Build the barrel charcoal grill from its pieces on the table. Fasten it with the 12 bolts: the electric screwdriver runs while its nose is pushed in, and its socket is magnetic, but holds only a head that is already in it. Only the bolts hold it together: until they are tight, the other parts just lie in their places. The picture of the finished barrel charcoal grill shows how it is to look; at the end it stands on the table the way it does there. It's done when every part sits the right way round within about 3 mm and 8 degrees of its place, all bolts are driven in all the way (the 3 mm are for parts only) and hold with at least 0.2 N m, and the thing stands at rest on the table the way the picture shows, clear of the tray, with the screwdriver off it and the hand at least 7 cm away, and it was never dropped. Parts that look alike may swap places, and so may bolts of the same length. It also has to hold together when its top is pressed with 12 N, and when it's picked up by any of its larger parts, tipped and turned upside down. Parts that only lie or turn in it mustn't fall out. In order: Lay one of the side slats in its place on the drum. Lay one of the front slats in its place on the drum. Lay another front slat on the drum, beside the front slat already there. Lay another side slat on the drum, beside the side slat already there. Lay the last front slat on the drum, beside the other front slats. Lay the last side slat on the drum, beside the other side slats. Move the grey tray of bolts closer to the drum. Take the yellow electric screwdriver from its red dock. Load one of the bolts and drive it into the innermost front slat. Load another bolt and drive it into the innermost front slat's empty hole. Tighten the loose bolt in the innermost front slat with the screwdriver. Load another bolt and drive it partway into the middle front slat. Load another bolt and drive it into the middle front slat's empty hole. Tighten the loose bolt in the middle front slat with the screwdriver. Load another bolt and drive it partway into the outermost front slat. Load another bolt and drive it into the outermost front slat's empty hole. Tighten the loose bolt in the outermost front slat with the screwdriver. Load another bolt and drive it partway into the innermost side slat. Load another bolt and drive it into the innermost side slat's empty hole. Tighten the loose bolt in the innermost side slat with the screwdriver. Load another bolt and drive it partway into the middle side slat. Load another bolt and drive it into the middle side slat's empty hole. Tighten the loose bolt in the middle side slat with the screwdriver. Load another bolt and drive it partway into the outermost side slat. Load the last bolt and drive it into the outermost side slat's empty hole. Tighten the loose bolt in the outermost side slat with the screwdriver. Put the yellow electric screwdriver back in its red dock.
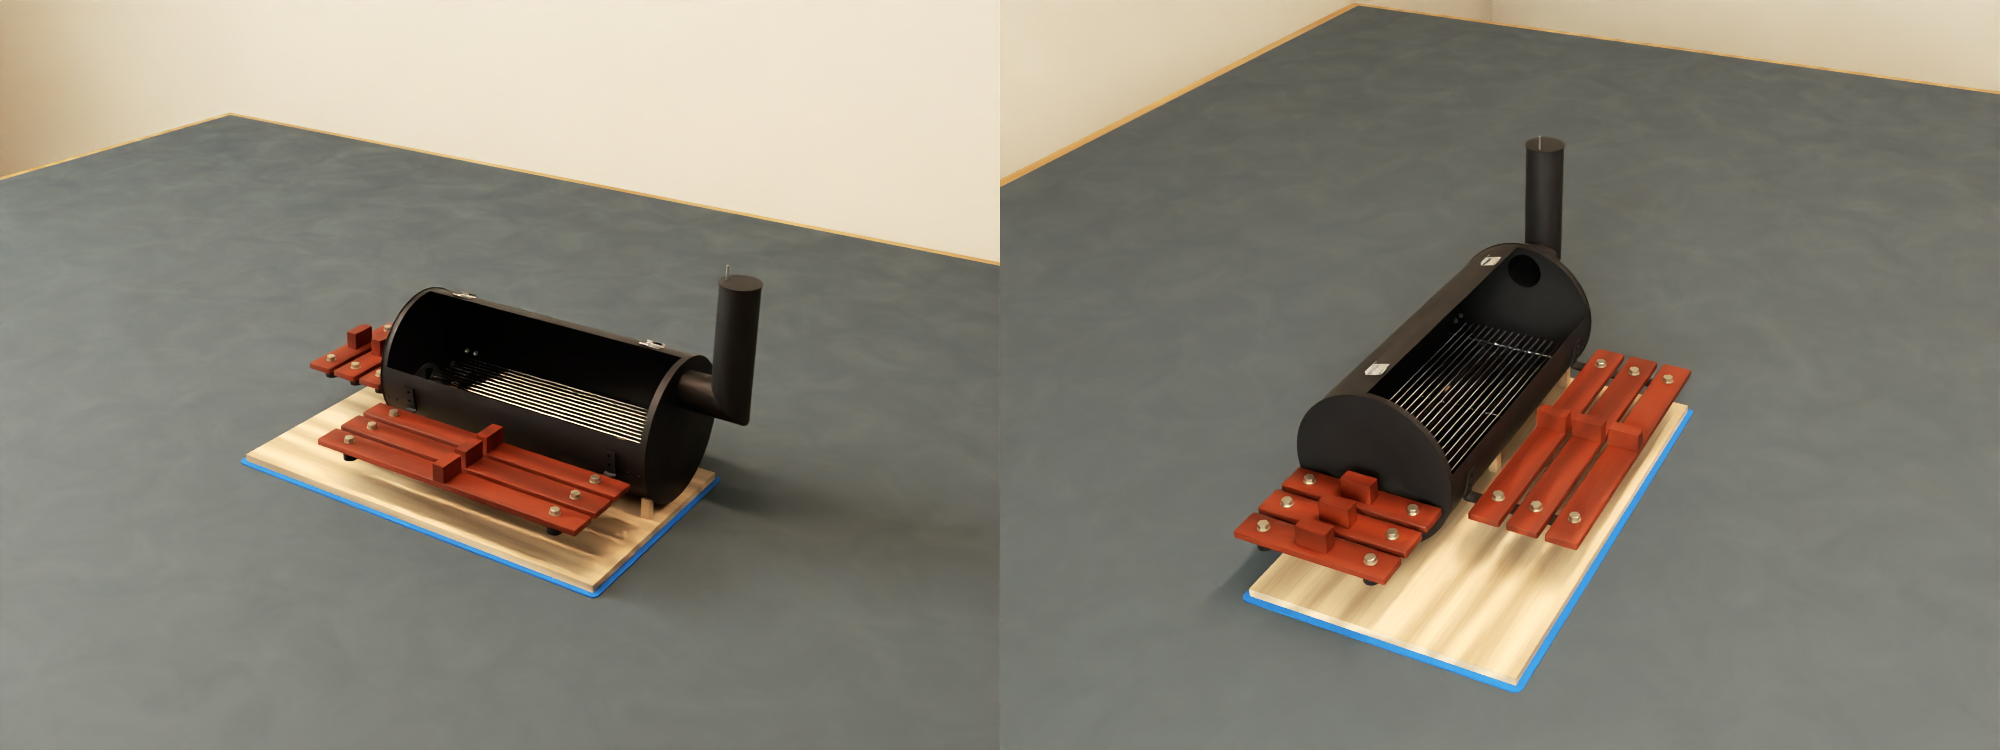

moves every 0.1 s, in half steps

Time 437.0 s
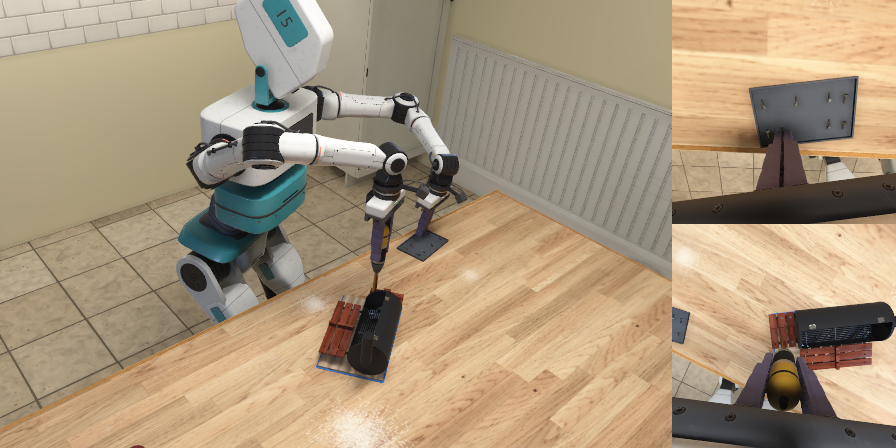C534 R541732560500600500452500413036e472649536 L583775649486598511440501420002e566698712

L496476497498506500500
L493468491500518500500
L488474483500528500500
L485482480500534500500
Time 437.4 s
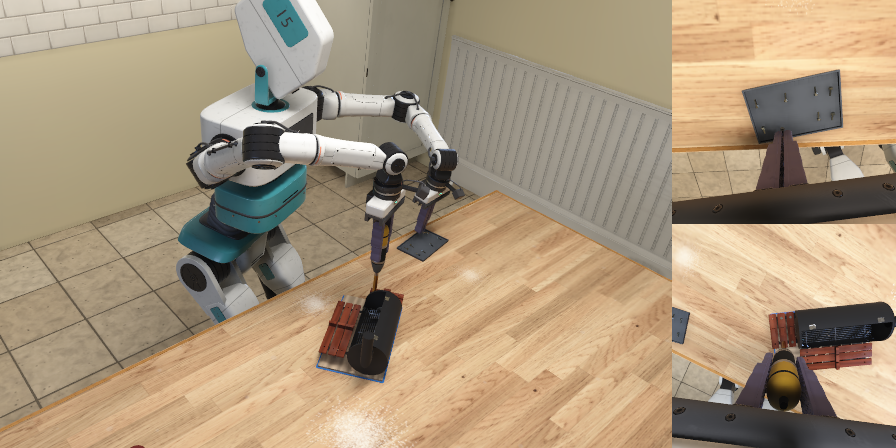C534 R541732560500600500452500413036e472649536 L581770647488599512431500428002e567696711

L485484480500536498500
L487486479498536498500
L487488479498536498500
L487488477498534498500
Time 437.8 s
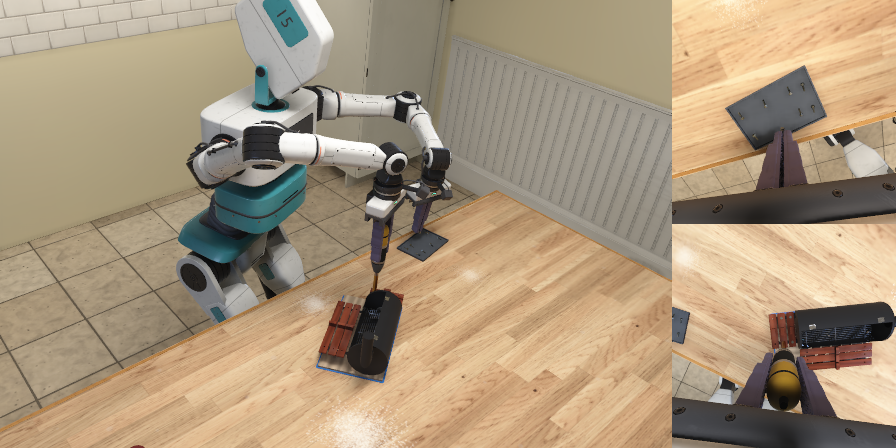C534 R541732560500600500452499413036e472649536 L578767642493599514413501450002e568694707

L487486475496534498500
L485484476494536499500
L483484474494534499500
L483486472492534499500
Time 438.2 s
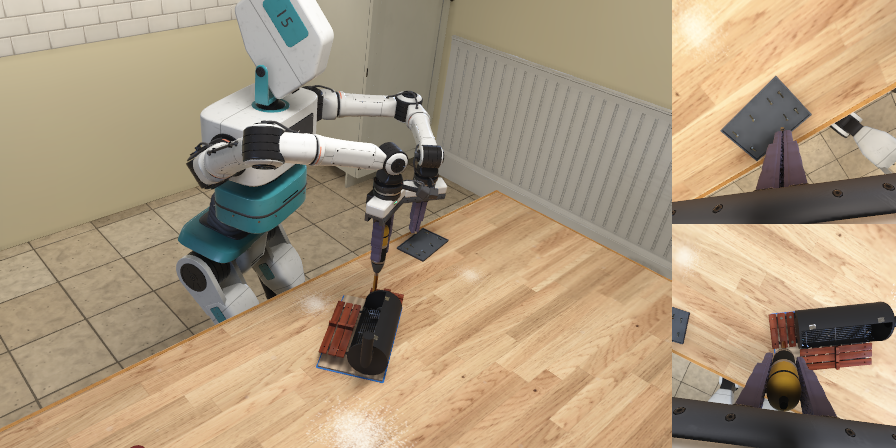C534 R541732560499600500452499413036e472649536 L575764637497599512404501472002e568693704

L481488472490534499500
L481488472488534499500
R502496502 L480488470486532500500
R500482502 L478486468484530500500
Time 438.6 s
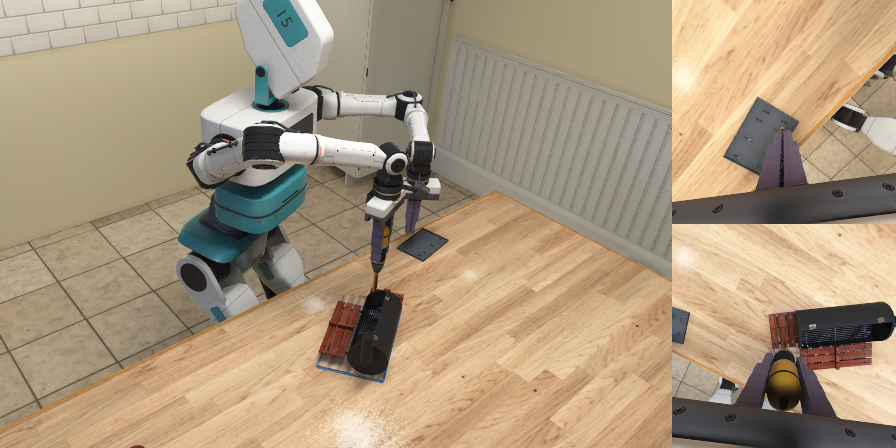C534 R541732560499600500452499413036e472649536 L571761631500600504400500498002e568693704

R499464508 L478484466482530502500
R502446532e499472524 L478482466480530504500e499494510
R505440558 L478482464478528505500
R505438572 L478482464474524505500
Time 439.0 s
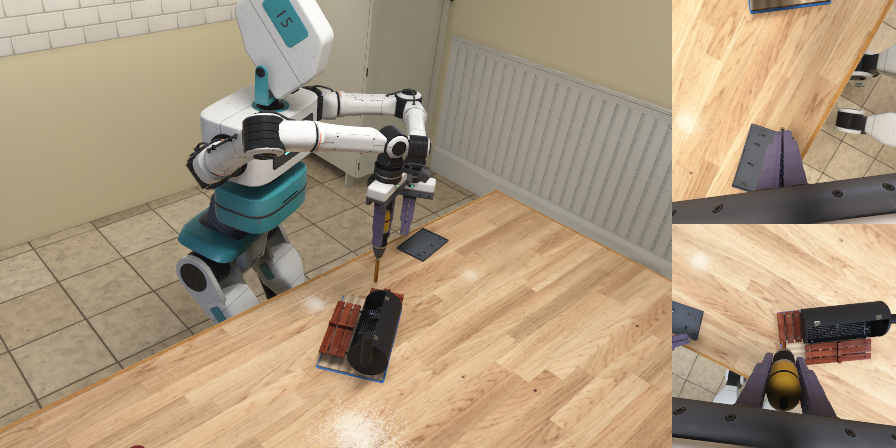C534 R541722567500600500451500413036e472644540 L565757622497599488403500523002e568692706

R501440578 L476482465473522507500
R500442581 L471484463471520512500
R499444579 L469486463471516514500
R501452574 L472486465469514514500
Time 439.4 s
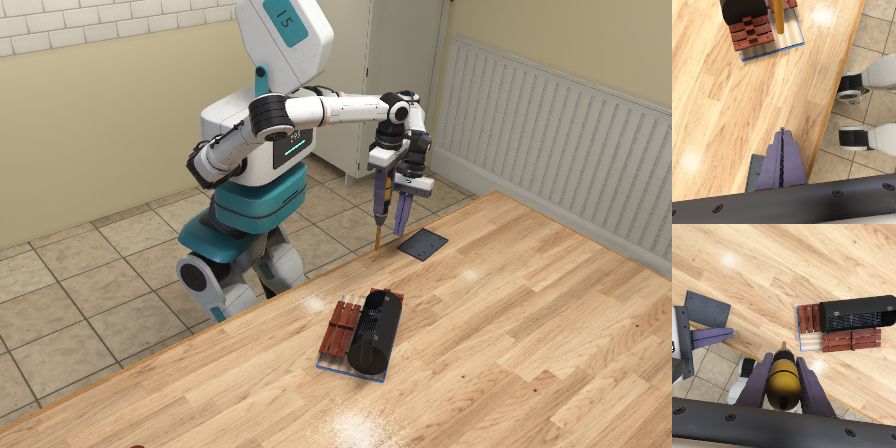C534 R542710584500600499451499413036e475638550 L559753614487594469407499538002e567696711

R501466562 L474484465467512514500
R503492538 L474486465467510514500
R502514514 L473486463470506516500
R500516502 L473488463470506516500
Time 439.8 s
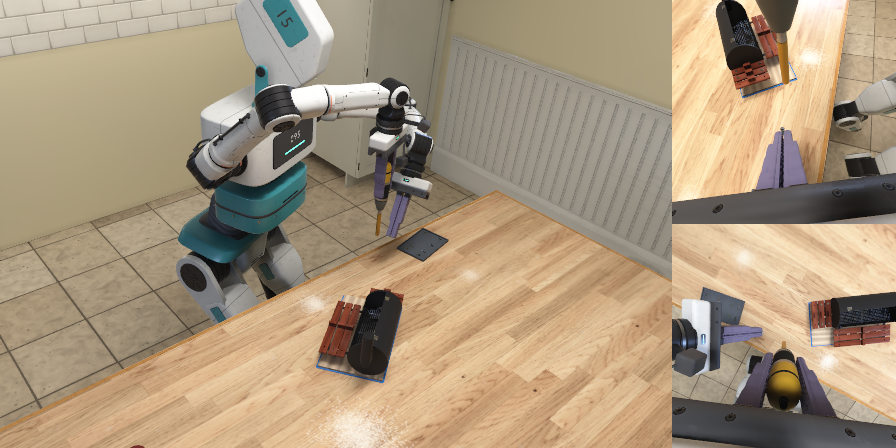C534 R542707593500600499451499413036e478637555 L553750607474582449410499545002e565702716

L475492463468504516500
R500498500 L475494463468502516500
L478492466470502516500
L483492474475500513500
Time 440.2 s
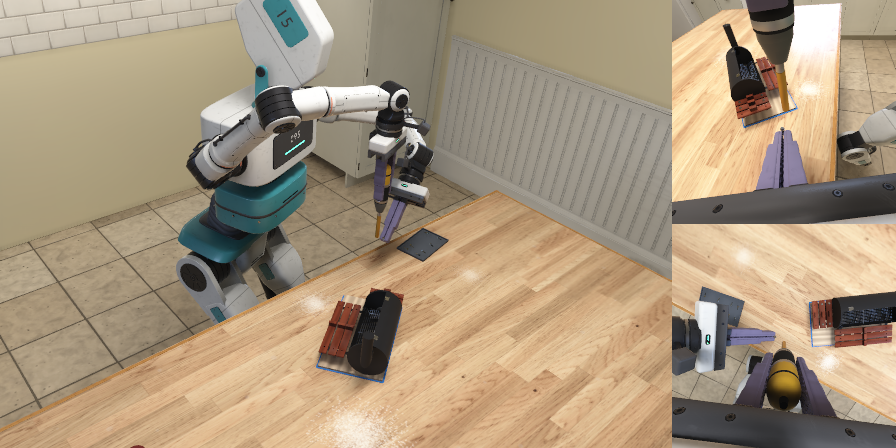C534 R542708593500600500451500413036e478637555 L548748599464564432412500547002e562710719

L488496485481500510500
L495498493
hold
L498498500500500500500
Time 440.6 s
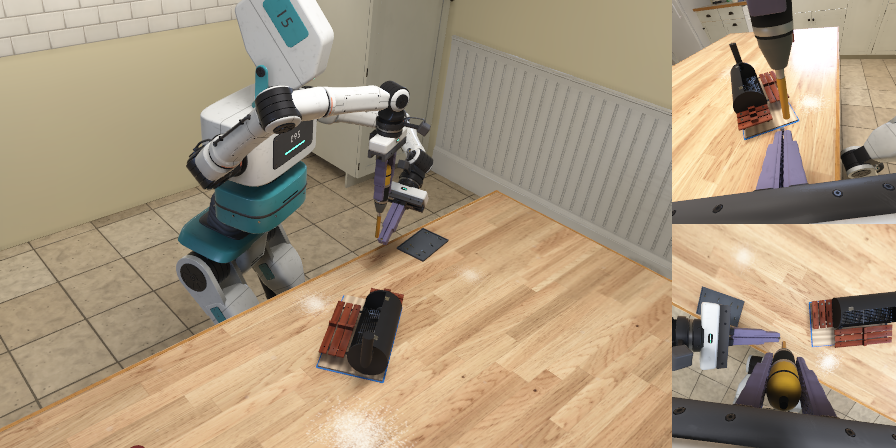C534 R542708593500600500451500413036e478637555 L547747597461556427412500547002e561713720

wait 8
L500500500
hold
hold
R504496503
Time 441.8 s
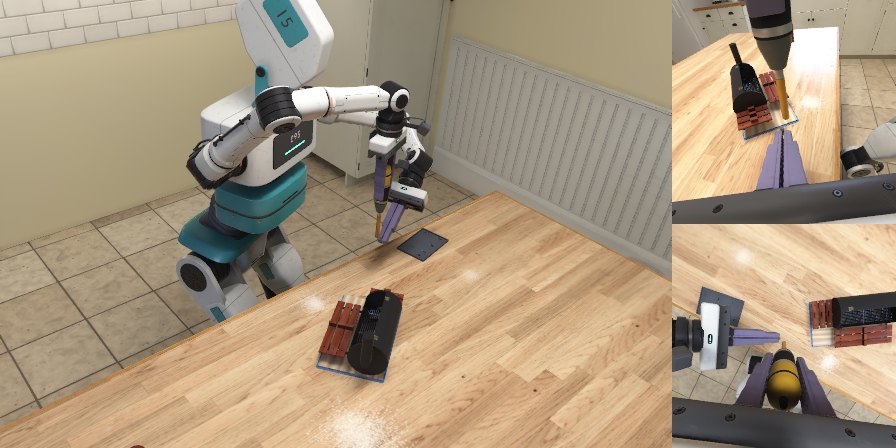C534 R542708593500600500451500413036e478637555 L547747597461556427412500547002e561713720

R513496509
R517498510
R517502508
R511506507 L500498500
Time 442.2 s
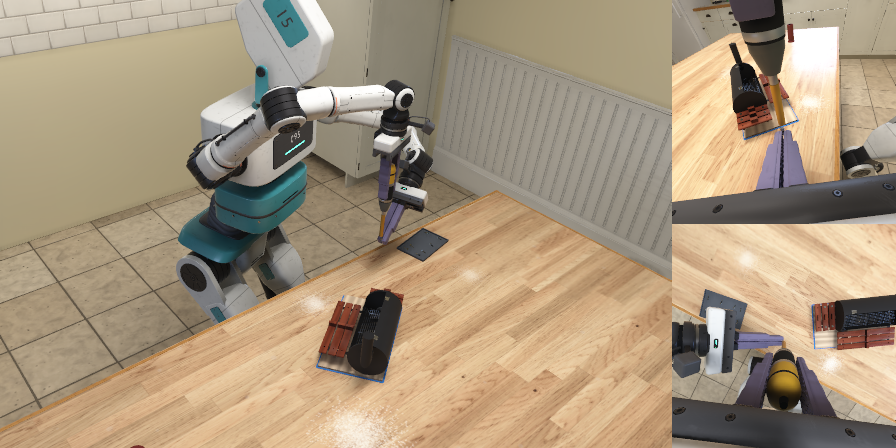C534 R545708595500600500451500413036e481638558 L547747597461556427412500547002e561713720

R504506503
R500504500
R500504498
R500502498
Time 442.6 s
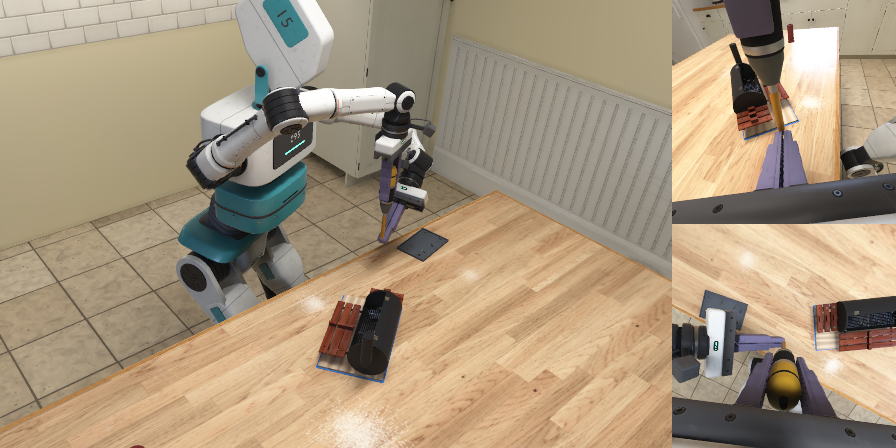C534 R546710595500600500452500413036e482639558 L547747597461556427412500547002e561713720

hold
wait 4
R500500500
R500502500
hold
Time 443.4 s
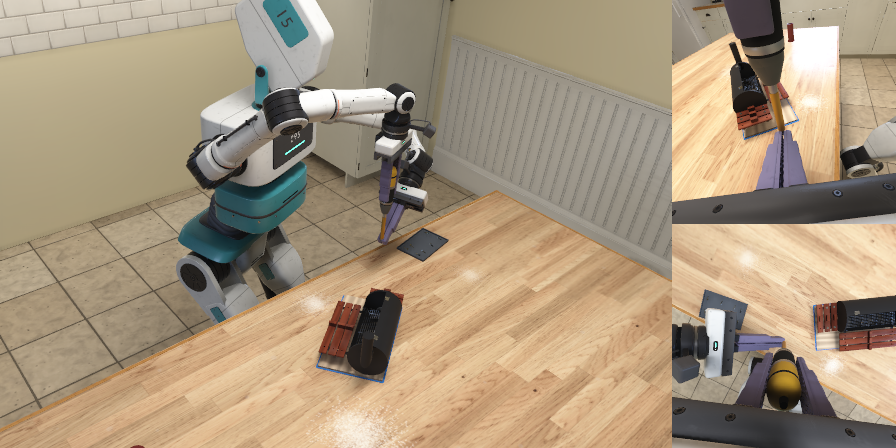C534 R546710595500600500451500413036e482639557 L547747597461557427412500547002e561713720

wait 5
R498502500
R498502498
R498500496
L500498500494500503500
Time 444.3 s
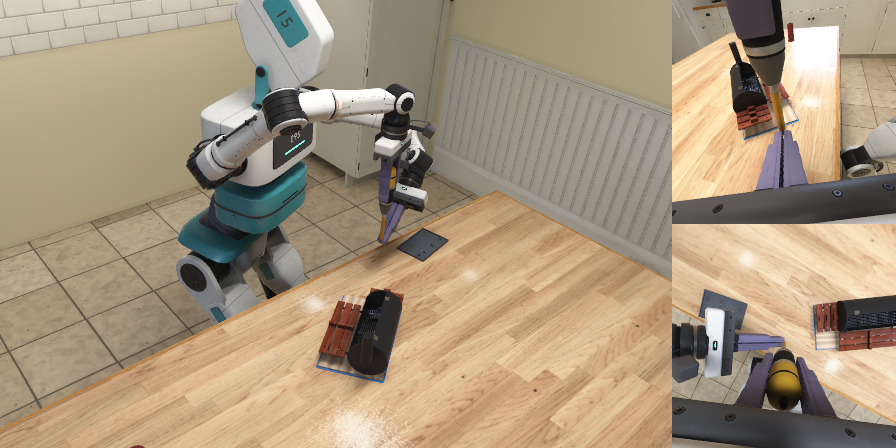C534 R545711595500600500451500413036e481639557 L547747597461557427412500547002e561713720

R498500500498500500500 L498500498483500510500
R500500502 L498500498474500515500
R502500502 L498500498472500515500
R502500500 L500500498477500511500
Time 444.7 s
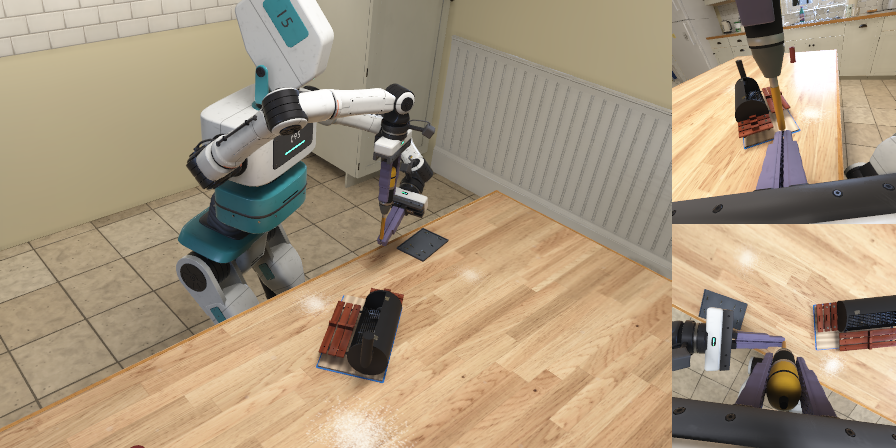C534 R546711595500600500451500413036e481639557 L546748596457540419412499547002e557721723

L500500498489500505500
hold
hold
hold
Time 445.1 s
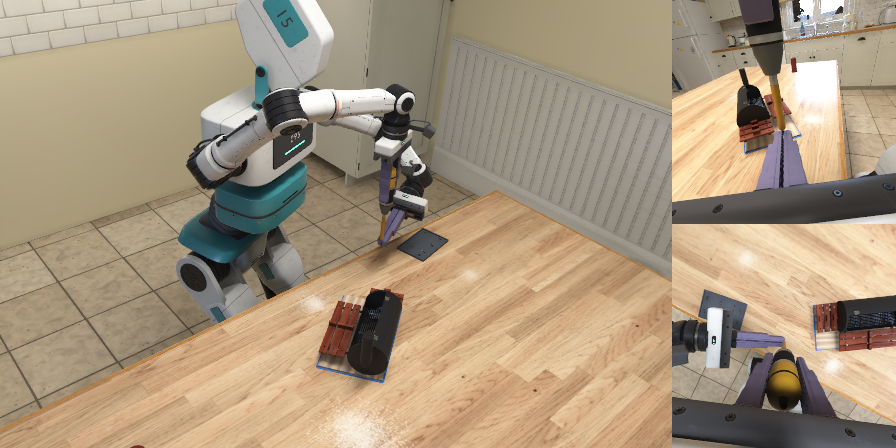C534 R546711595500600500451500413036e482639557 L546748596456535417412500547002e555723724

L500498502498500500509
hold
hold
hold
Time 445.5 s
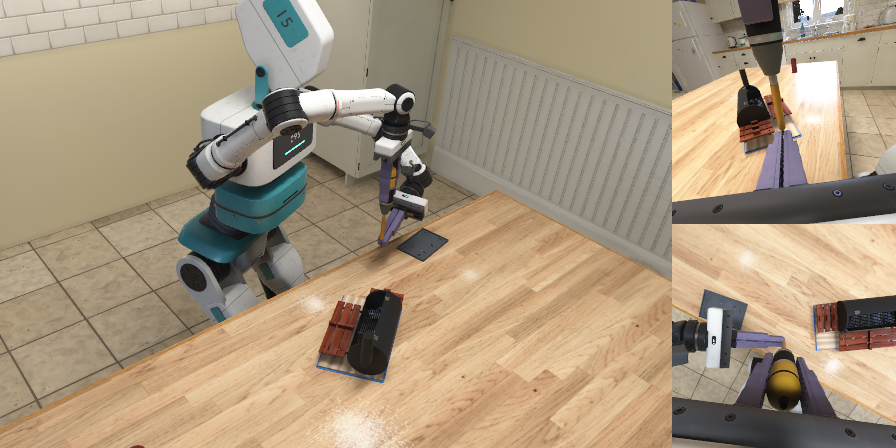C534 R546711595500600500451500413036e482639557 L547748596456534417412500547002e555724724

hold
hold
L500500500500500500509
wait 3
L498498502
hold
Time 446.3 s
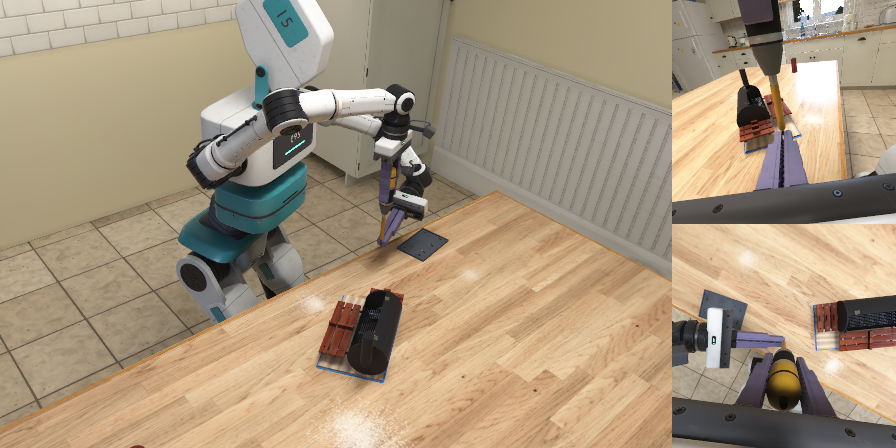C534 R546711595500600500451500413036e482639557 L546748596456535417412500547003e555724724

hold
hold
R500500500e499494506
hold
hold
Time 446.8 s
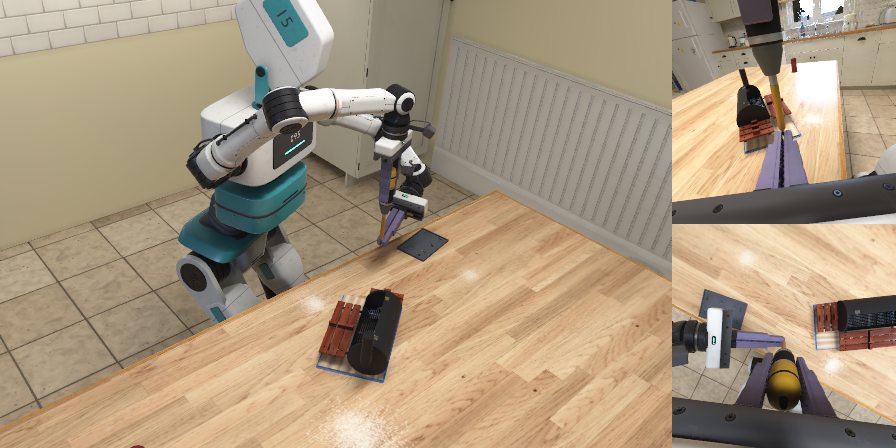C534 R546711595500600500451500413036e481638558 L546748596456535417412500547003e555723724

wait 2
L500498500
R500500500
hold
R500502500
R500504500 L500498500493500505500
L498498498481500510500
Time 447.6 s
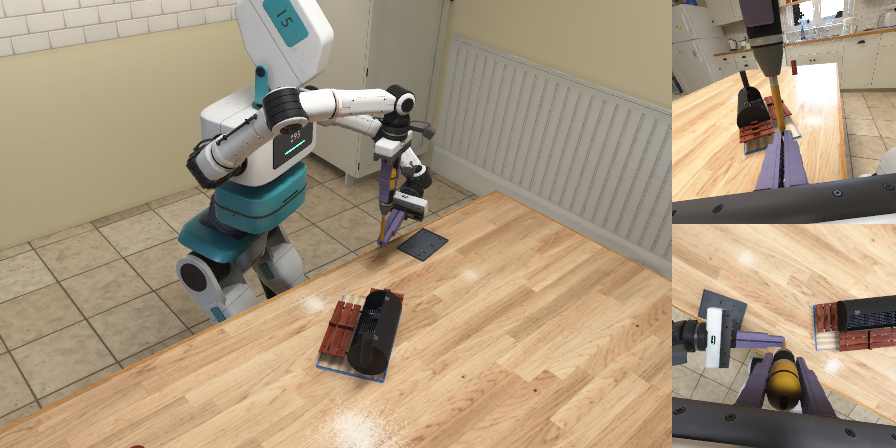C534 R546711595500600500451500413036e482638558 L546748596455531416412500547003e555724724

R498502502 L498498498474500515500
L498496498474500515500
R500502500 L498496496475500513500
R500504500 L500496496477500511500
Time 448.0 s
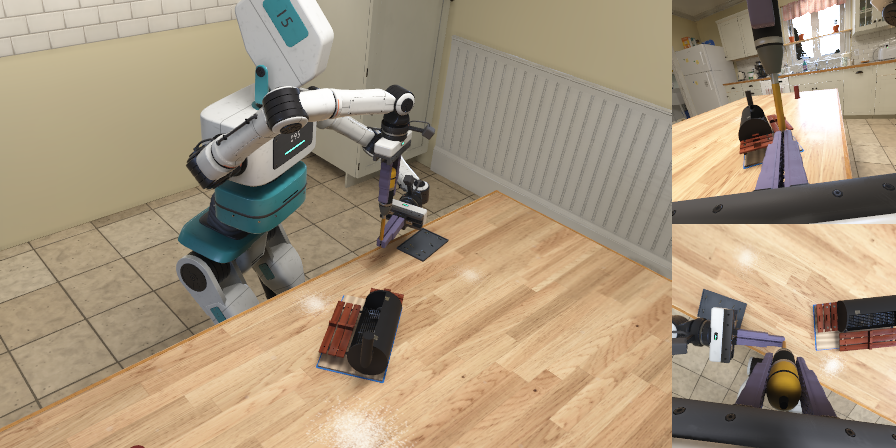C534 R546712595500600499451499413036e482638558 L546748596453509412412499547003e548735723

R500506500 L500496496481500510500
R500506502 L498494496487500508500
R500506502 L498494498493500505500e496506498
hold
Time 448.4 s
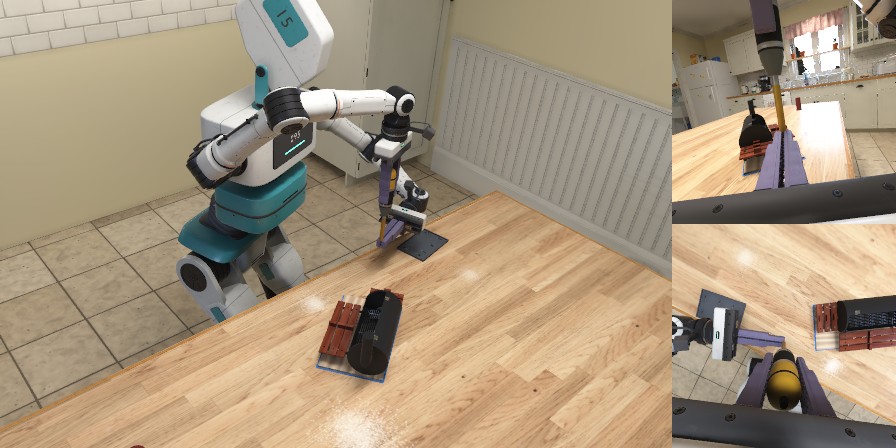C534 R546712595500600499451499413036e482639558 L546748595453500412412499547003e546739722

hold
L498496498498500500500
R498500500
R498496500
R500494500
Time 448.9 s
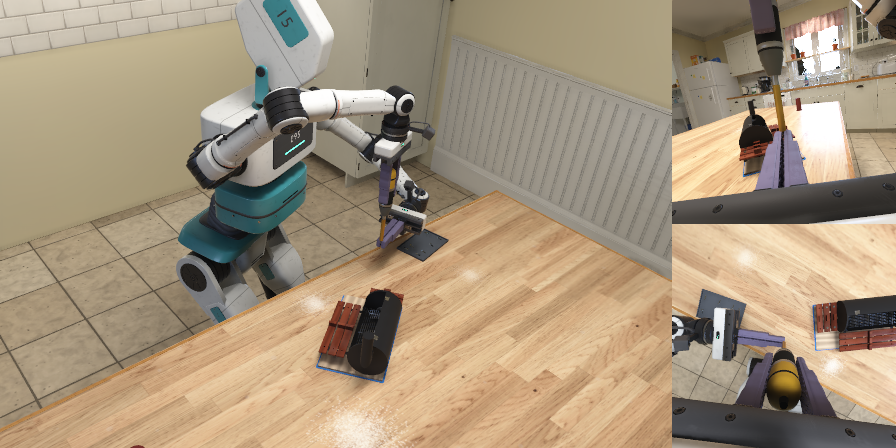C534 R546712595500600499451499413036e482638558 L546748595453500412412499547003e546739722

R500496502
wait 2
L500500500
L500502500500500500514
hold
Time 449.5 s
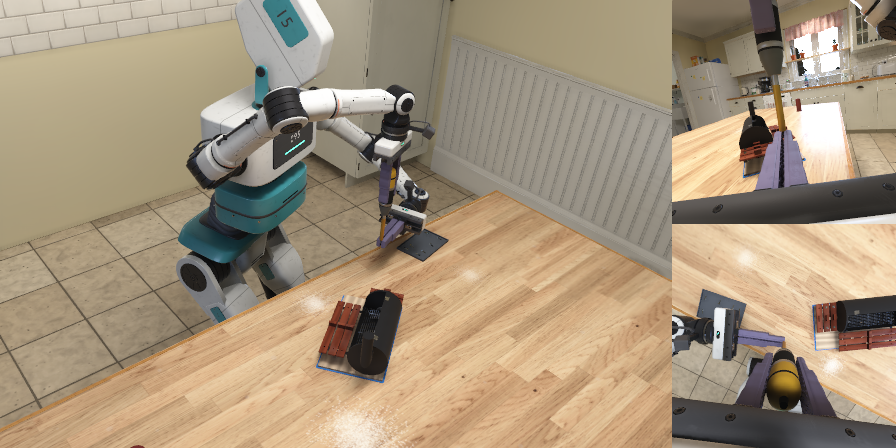C534 R546712595500600499451499413036e482638558 L546748595453500412412499547003e546740722

hold
hold
hold
hold
hold
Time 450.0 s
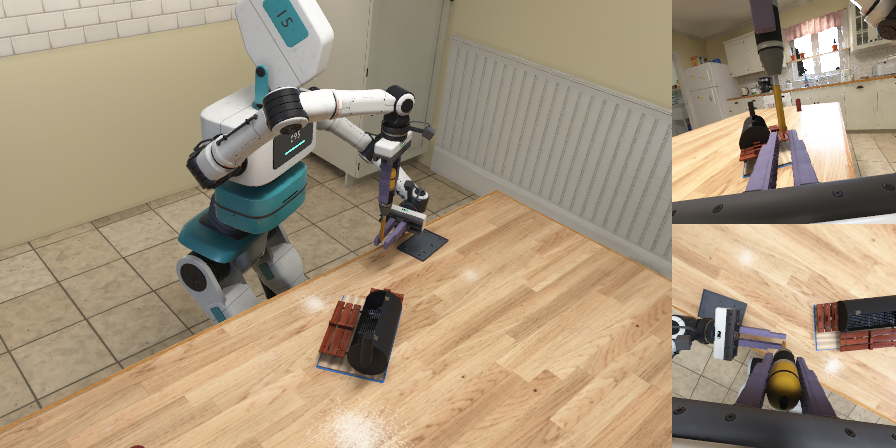C534 R546712595500600499451499413036e482638558 L546748595453500412412499547017e546740721

hold
hold
hold
hold
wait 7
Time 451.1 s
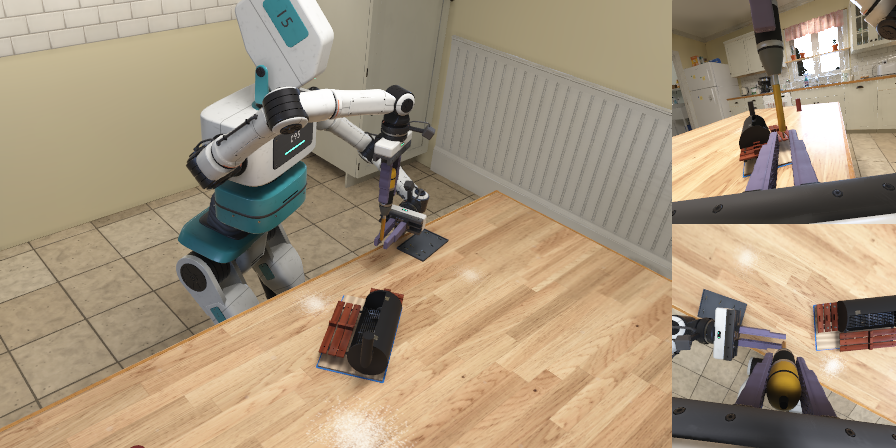C534 R546712595500600499451499413036e482638558 L546748595453500412412499547017e546740721

hold
hold
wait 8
R500492500
R500484500
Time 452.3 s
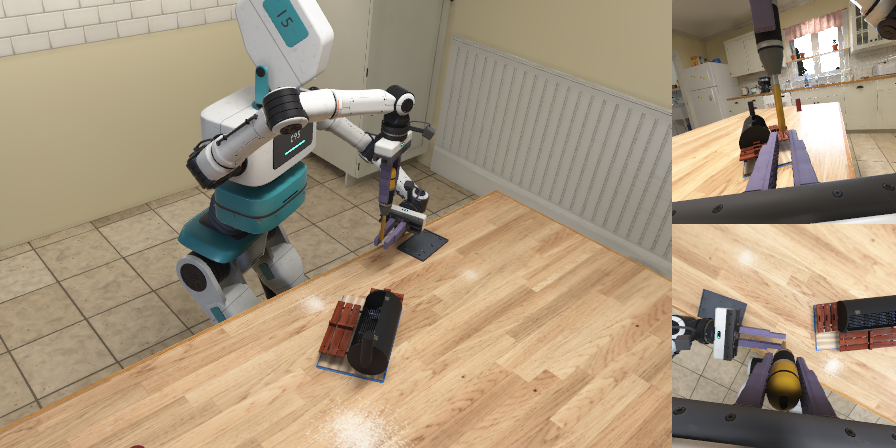C534 R546711595500600499451499413036e482638558 L546748595453500412412499547017e546740721

R498476496
R495472493
R493480479 L500500502504502498500
R489496461 L503502508511504495500
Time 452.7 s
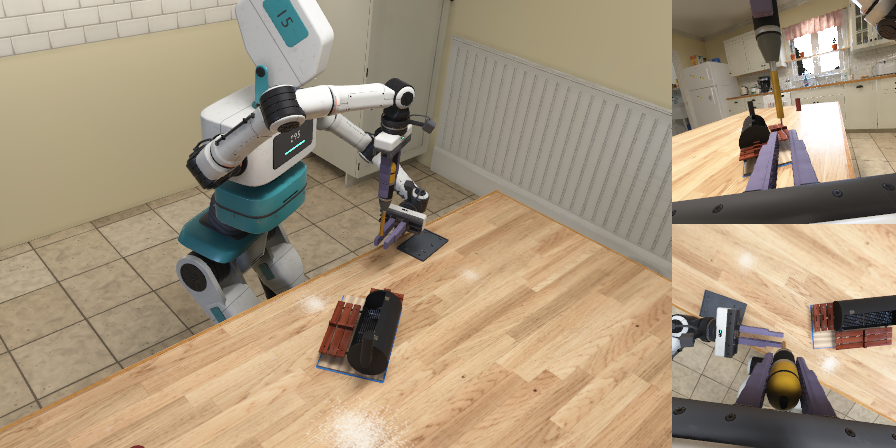C534 R545707593500600499451499413036e480637557 L546748595452501412412499548017e546739722

R485518443 L507504511517510490500
R486538433 L510506515522516485500
R489548425e478516454 L510510519524520483500
R489548425 L511510521524520483500
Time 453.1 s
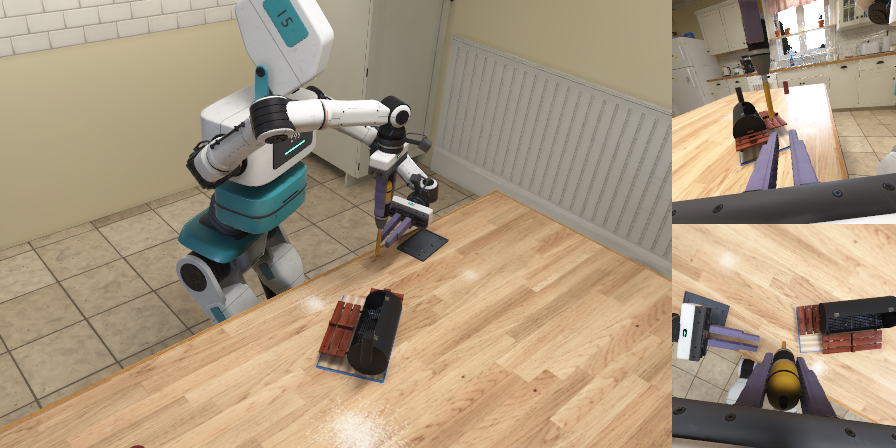C534 R542714579500600500451500413036e475640547 L548749598444519419418500557017e553731720

R488542435 L511510521524520483500
R490538449 L508512519524522481500
R494534468 L509512521522524479500
R498530486 L511512521520524480500
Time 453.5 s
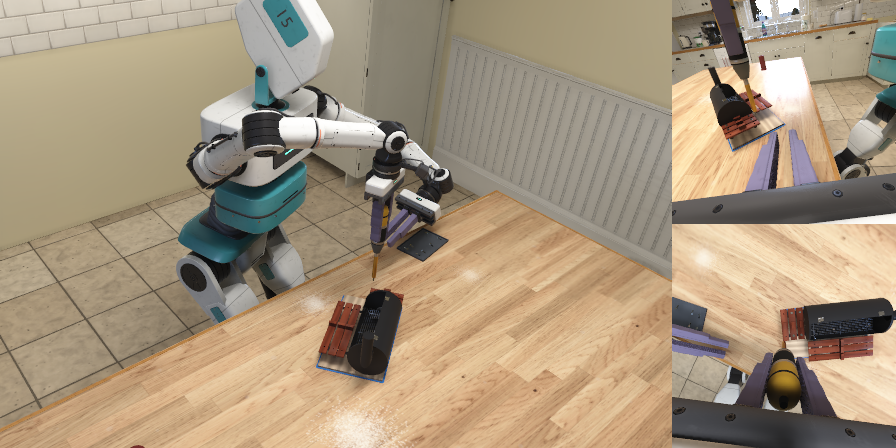C534 R540723568500600500451500413036e472644540 L550751602437538432427500568017e559723714

R500520496 L511514521518522480500
L511512523518522480500
R498498502 L511512523517524478500
L513512523515526478500
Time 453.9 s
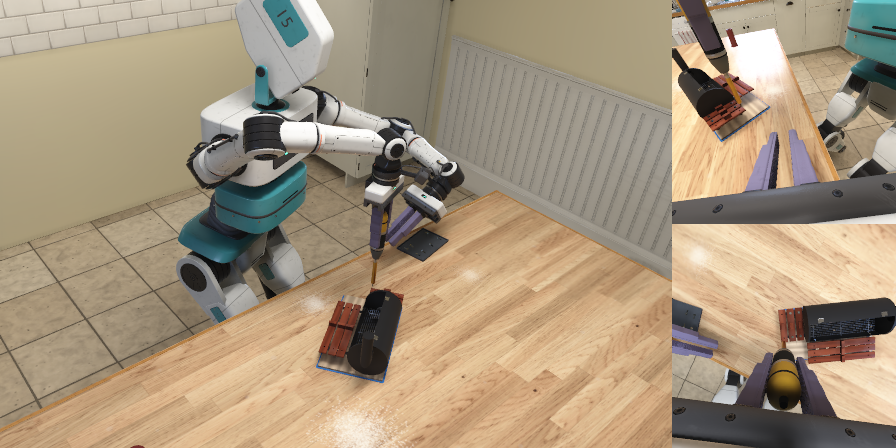C534 R540727567500600499451499413036e472645539 L552754608434558453442500581017e563717707

L513512523514526478500
L513512523513524476500
L513512523513524476500
L515512520511526476493
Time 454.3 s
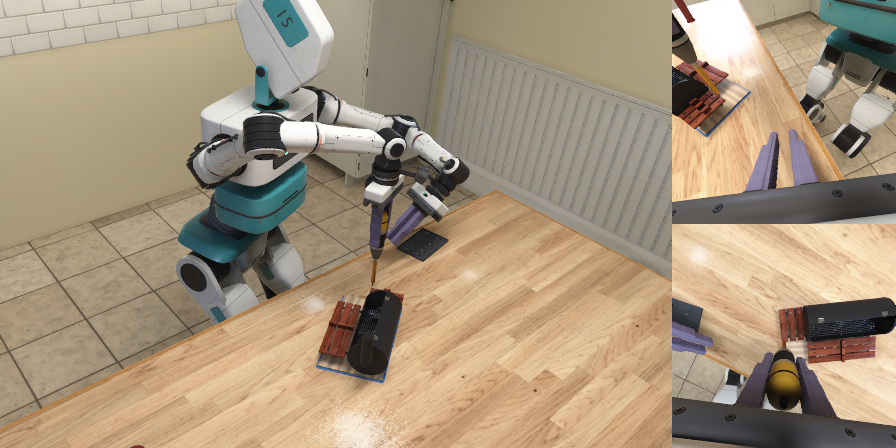C534 R540726567500600499451499413036e472645539 L555757613438573472458500591017e566712700

L516512518509526477500
L516512518507526475500
L517512520507526475500
L517510520505526475500
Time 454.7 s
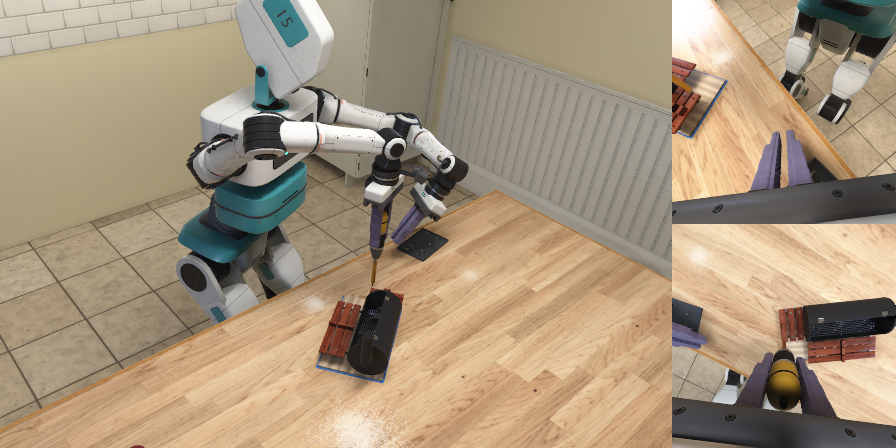C534 R540726567500600499451499413036e472645539 L559760617449585488477500597009e567707695

L516510518503528477500
L516510518503528477500
L518508516501526476500
L518508516499528476500
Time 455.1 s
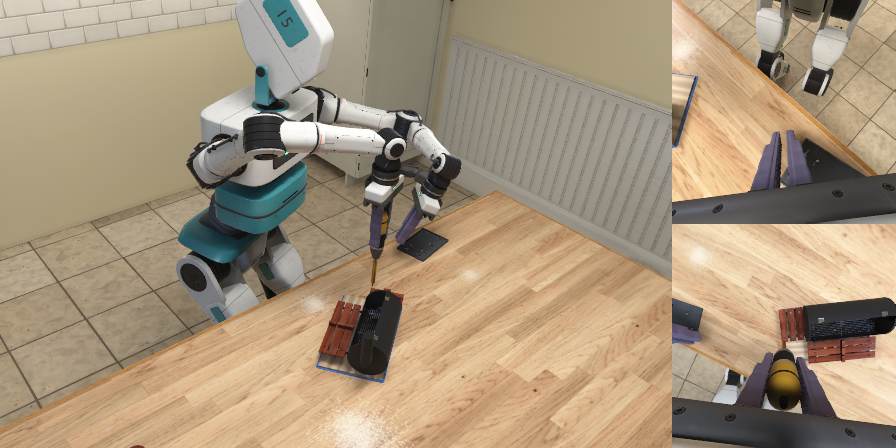C534 R540726567500600499451499413036e472645539 L562762621464593499498501600009e568704694

L518510516499528478500
L516508518499528478500
L516508518497528478500
L518508514495528478500
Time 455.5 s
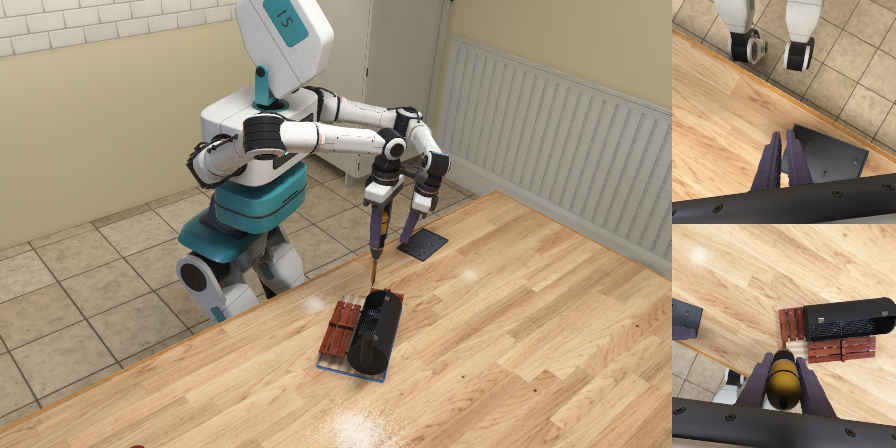C534 R540726567500600499451499413036e472645539 L566764624481598504520500598009e568703696

L518508514493528479500
L518506514494528481500
L520506512494530481500
L519506510492530483500e498492531
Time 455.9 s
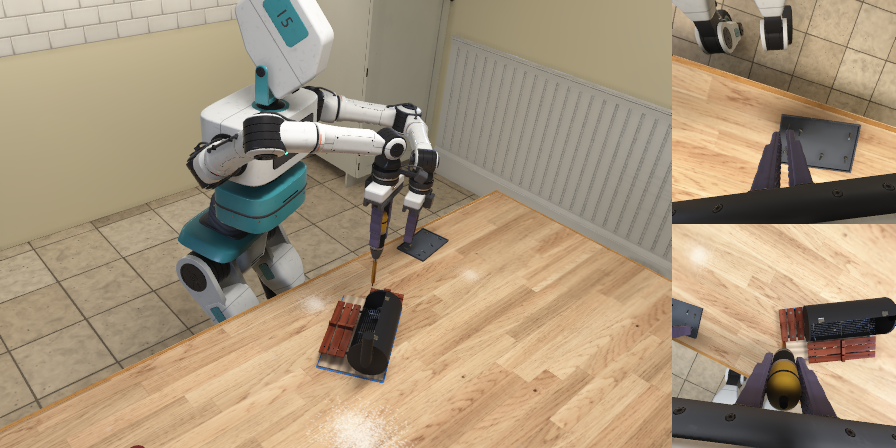C534 R540726567500600499451499413036e472645539 L570766627497600501541500591009e568702701

L518508512490530483500
R500498500 L518508514490530483500
L518508514490530487500
L516508512491530489500
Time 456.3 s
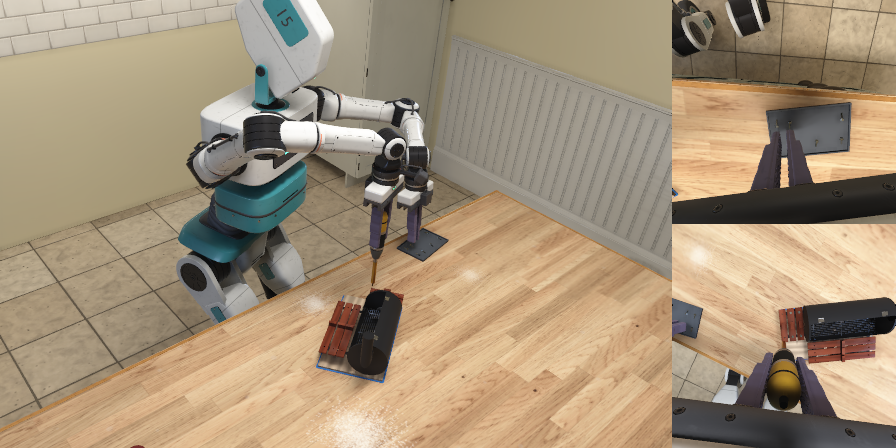C534 R540727567500600499451499413036e472645539 L574767630508600494559500581009e566701710

L511512511493524491500
L507518507495516495500
L504516503498508498500
hold
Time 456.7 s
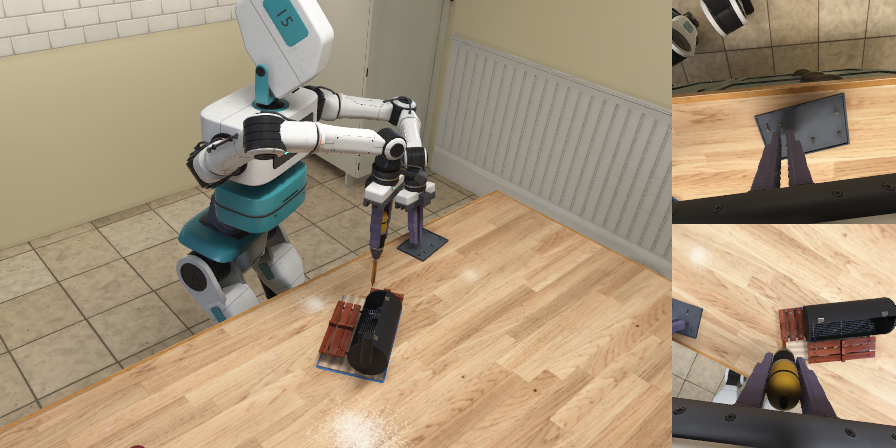C534 R540727567500600499451499413036e472645539 L576771632512599488571500570009e565702715

hold
hold
hold
hold
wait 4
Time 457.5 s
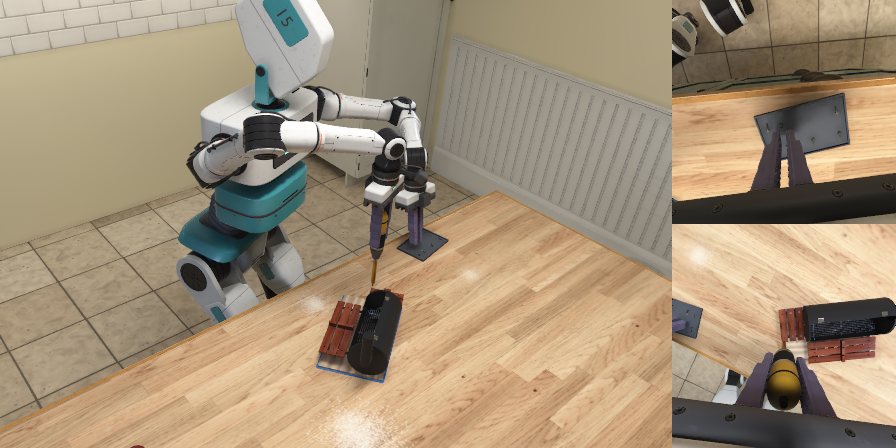C534 R540726567500600499451499413036e472645539 L576771632511599488571500570009e565702715

hold
hold
hold
hold
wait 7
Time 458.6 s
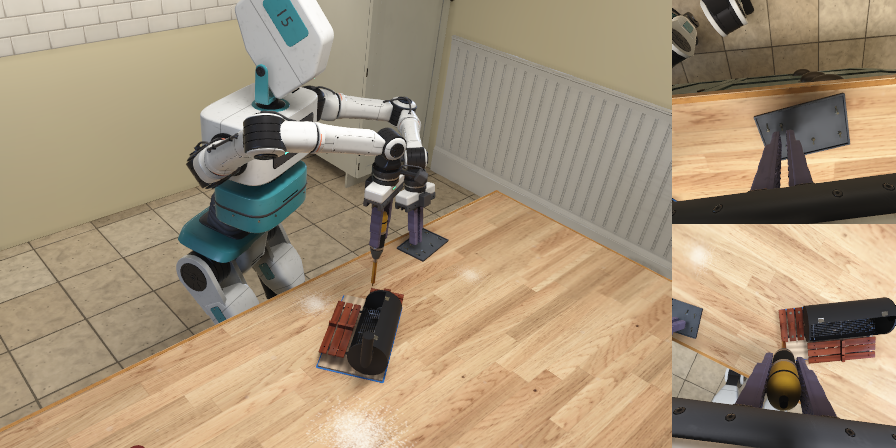C534 R540726567500600499451499413036e472645539 L576771632511599488571500570009e565702715

hold
hold
R502498500 L500502500
R507500495 L500506498
R513504494 L500510498
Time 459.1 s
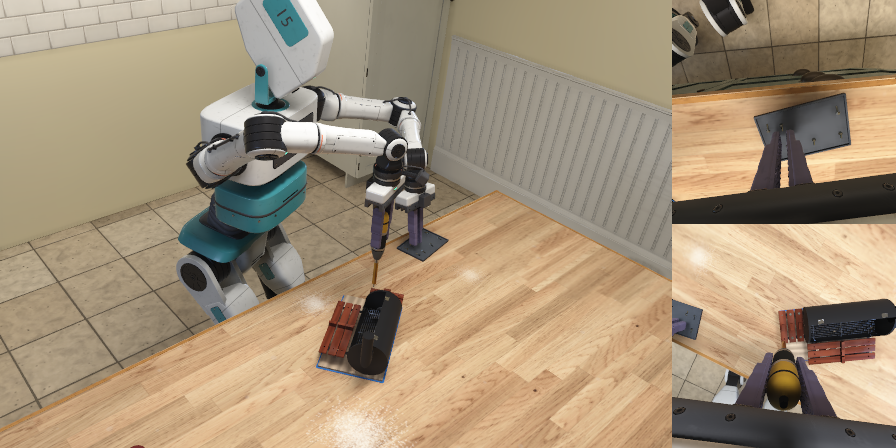C534 R541727566500600499451499413036e473645539 L576772632511599488571500570009e565703715

R511508495 L500512498
R504508498 L500510498
hold
R500498500
L500500500
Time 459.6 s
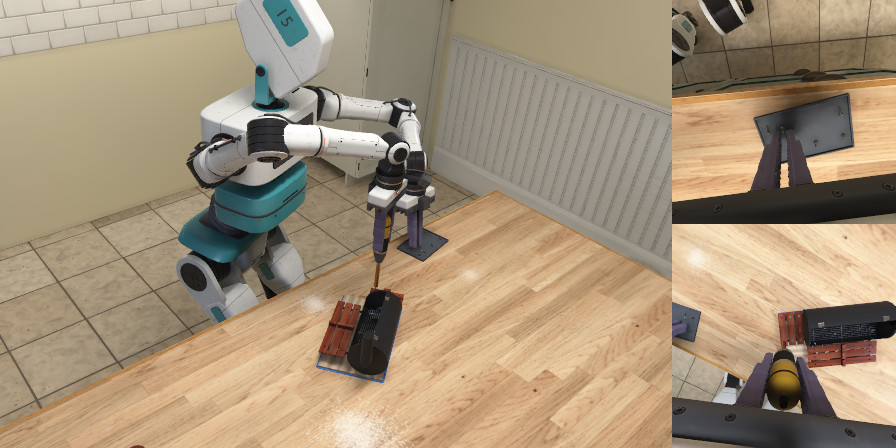C534 R542728566500600499451499413036e474647539 L576773631511599488571501570009e565704714

hold
hold
R500500500 L500502500
R500506500 L498508500
R498508500 L498510500
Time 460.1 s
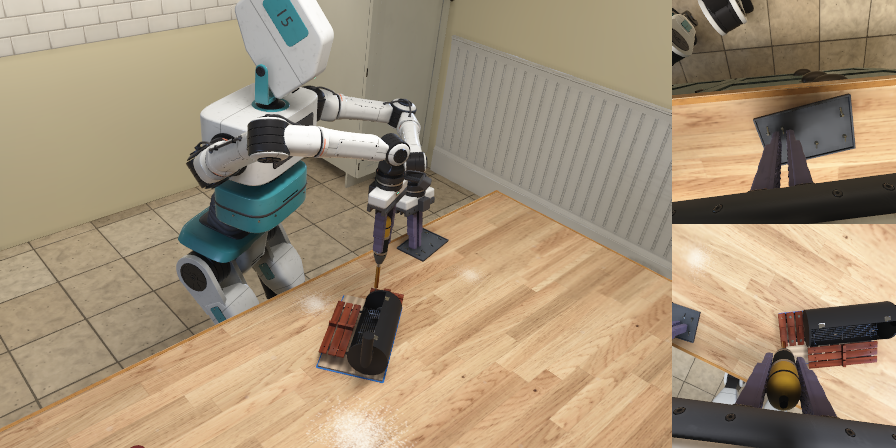C534 R542729566500600499451499413036e474647539 L576774631512599488571500570009e565704714

L498510500
L500508500
L500508500
hold
hold
